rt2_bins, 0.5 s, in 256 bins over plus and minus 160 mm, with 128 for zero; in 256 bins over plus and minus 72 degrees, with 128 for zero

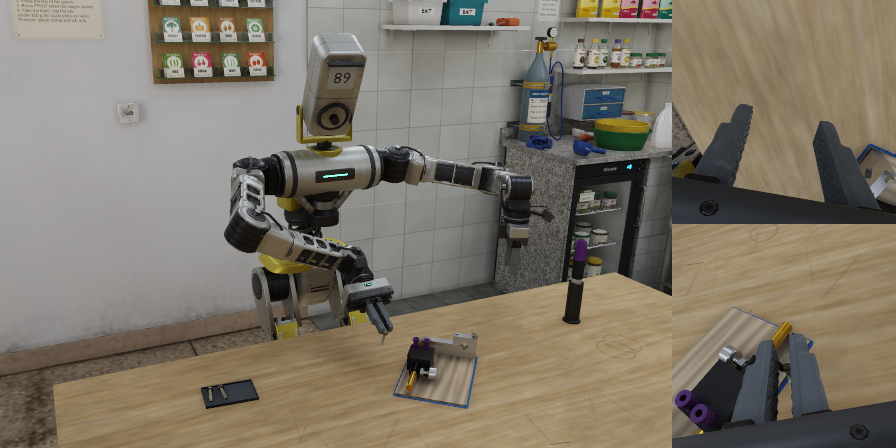R 501 -66 121, 89 -2 -46, -4 -100 -2, 10. L 439 350 182, -2 1 -100, 85 -52 -2, 46. Base. Camera 1633 -761 779, -85 43 -30, 45 90 1

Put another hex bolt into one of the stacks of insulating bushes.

0 133 202 140 126 98 128 254 128 128 128 128 128 128 148 128 128 128
